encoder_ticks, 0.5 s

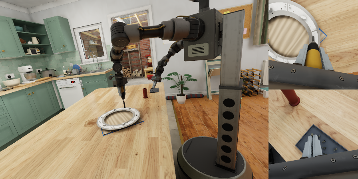R joints 78 24 -122 83 -17 7 -111, 559 -75 48, 11 60 -79, 98 -18 0, 2. L joints 99 47 -125 91 -63 5 -47, 524 419 147, -1 1 -100, 0 -100 -1, 30. Torso joints 788. Base. Camera -186 1061 440, 65 -71 -28, -76 -63 -15
2932,2325,660,2989,1859,2129,789,2,3174,2586,630,3085,1336,2110,1515,30,788,0,0,2048

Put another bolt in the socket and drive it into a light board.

2932,2326,660,2990,1860,2128,789,0,3173,2590,630,3088,1338,2107,1515,1,788,0,0,2048
